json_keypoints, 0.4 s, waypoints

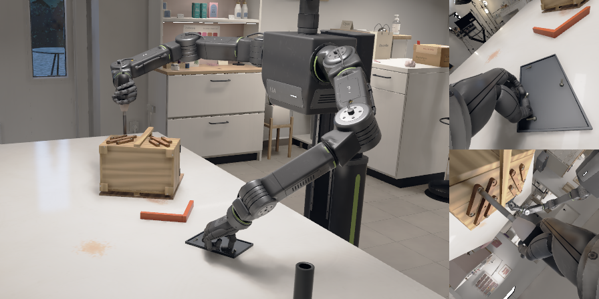R 586 -247 289, 78 60 -18, -62 76 -16, 0, tips 14 39 102, 17 47 104, 5 28 97, -11 39 103, -23 39 91. L 507 313 1, -14 -17 -97, -77 64 0, 2, tips 14 -28 90, 15 -50 91, 6 -36 62, -9 -34 56, -18 -33 50. Base. Camera 1152 1484 622, -47 -84 -26, -88 48 4
{"right": {"points": [492.4, -319.0, 311.2, 592.3, -254.9, 290.6, 579.8, -239.6, 287.4], "thumb": [13.5, 39.4, 101.6], "index": [17.3, 47.0, 103.9], "middle": [4.6, 27.9, 97.5], "ring": [-10.5, 39.1, 102.6], "little": [-23.5, 39.5, 90.8]}, "left": {"points": [524.5, 333.4, 118.0, 498.8, 319.8, 1.1, 516.0, 305.5, 1.1], "thumb": [14.2, -28.3, 90.4], "index": [15.3, -50.1, 91.2], "middle": [5.5, -36.5, 62.4], "ring": [-8.6, -33.6, 55.7], "little": [-18.2, -32.9, 49.8]}, "base": [0.0, 0.0, 0.000]}

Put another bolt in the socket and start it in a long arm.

{"right": {"points": [492.4, -318.9, 312.1, 592.2, -254.9, 291.0, 579.7, -239.6, 287.8], "thumb": [12.3, 49.4, 97.5], "index": [16.6, 36.7, 100.6], "middle": [4.6, 26.9, 96.5], "little": [-23.0, 38.0, 90.3]}, "left": {"points": [524.4, 333.7, 115.3, 499.5, 319.4, -1.6, 514.9, 306.6, -1.6], "thumb": [15.2, -34.5, 87.3], "index": [16.2, -44.6, 88.8], "middle": [5.6, -36.5, 58.5], "ring": [-8.6, -33.6, 52.3], "little": [-17.2, -32.9, 47.8]}, "base": [0.0, -0.2, 0.000]}
